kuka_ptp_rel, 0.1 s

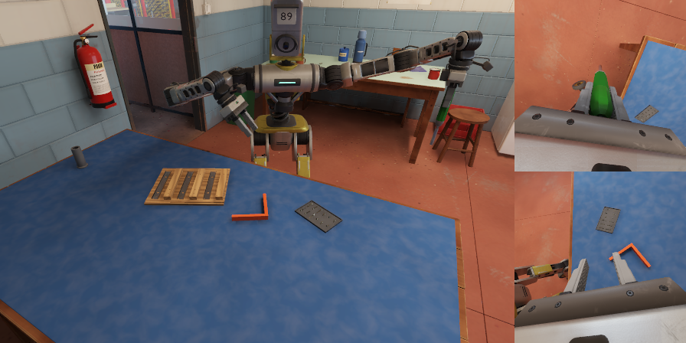R joints 79 61 -58 110 -74 74 -18, 452 -166 281, 24 60 -76, 92 -38 0, 45. L joints 139 68 -118 62 -83 114 52, 399 550 351, 0 1 -100, 87 -50 -1, 28. Torso joints 356. Base. Camera 1414 -171 734, -84 2 -55, 3 100 -1

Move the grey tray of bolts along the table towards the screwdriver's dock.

R: PTP_REL {A1 -0.53, A2 1.52, A3 0.44, A4 1.01, A5 0.31, A6 -0.78, A7 0.19}
L: PTP_REL {A1 -0.83, A2 -1.07, A3 0.22, A4 -0.77, A5 0.56, A6 -0.48, A7 -0.04}
L: GRIP(0.0)
SET_base({forward 14.8, left 0.5, turn_left 2.30})
